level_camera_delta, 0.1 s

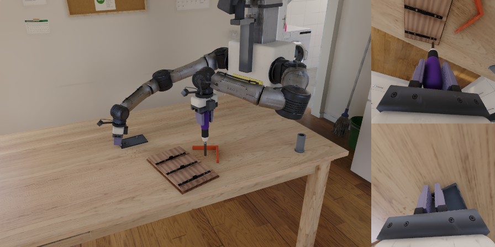R -397 740 1352, -20 98 -3, -13 0 99, 11. L 54 487 1048, -1 100 1, 79 0 61, 34. Base. Camera 763, -2 43 90, 100 4 0

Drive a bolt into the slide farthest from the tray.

R501500499500500500497 L500499500500500500467
